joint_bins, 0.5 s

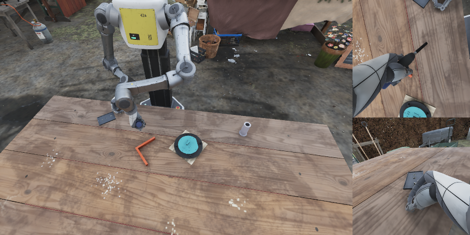R joints -4 20 -52 108 -45 -75 138, 482 -126 8, 61 35 -71, 48 -88 -1, 0, tips 19 44 122, 20 57 123, 7 49 68, -11 46 60. L joints 62 28 -62 84 65 -102 -1, 625 141 134, -30 68 -67, -31 59 75, 0, tips 25 -81 122, 25 -85 103, 6 -57 87, -12 -48 84. Torso joints 764. Base. Camera 1152 409 870, -62 -12 -78, -16 99 -2

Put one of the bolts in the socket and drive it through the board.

128 128 128 128 128 128 128 0 128 128 128 128 128 128 128 128 128 128 128 128 134 77 124 64 148 135 128 0 128 128 128 128 128 128 128 128 128 128 128 128 128 128 128 128
